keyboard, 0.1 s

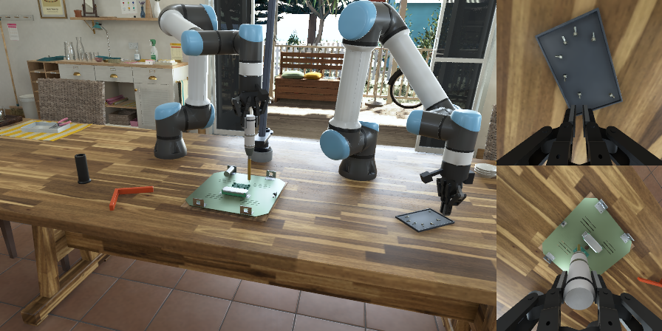R 8 305 1185, -1 100 0, -88 -1 -47, 35. L 617 525 1007, 0 100 0, -2 0 100, 10. Camera 1338, 0 37 93, 100 -1 0

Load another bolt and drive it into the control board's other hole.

R> a1 f2 w2 x12 L> f2 z3
